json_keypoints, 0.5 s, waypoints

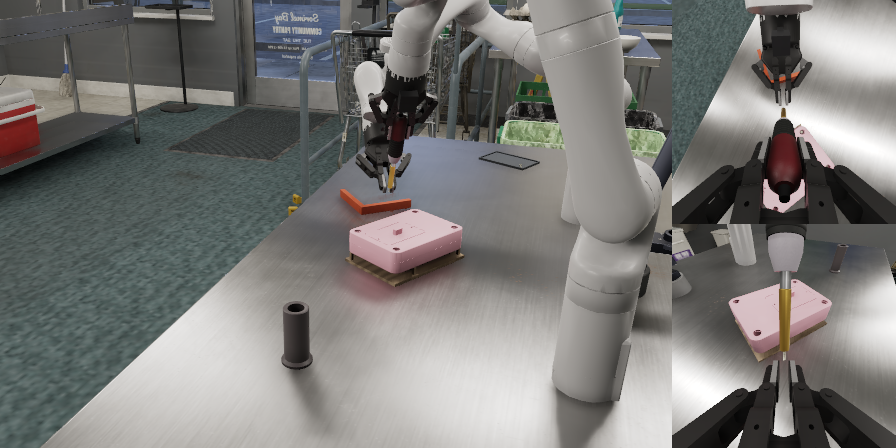R 482 -144 103, -35 76 -55, 91 42 1, 10. L 438 -45 253, 18 -41 -89, -93 -38 -1, 29. Camera 152 1186 579, 29 -87 -39, -95 -32 0
{"right": {"points": [523.8, -235.0, 169.2, 468.5, -150.3, 102.9, 495.8, -137.7, 103.1]}, "left": {"points": [416.6, 3.7, 360.7, 415.2, -54.8, 253.1, 460.7, -36.1, 253.6]}}

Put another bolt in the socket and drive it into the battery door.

{"right": {"points": [517.3, -298.1, 184.5, 464.2, -216.3, 113.0, 492.5, -209.2, 106.3]}, "left": {"points": [426.0, 50.9, 385.3, 427.3, 21.2, 268.6, 445.8, 28.7, 268.6]}}
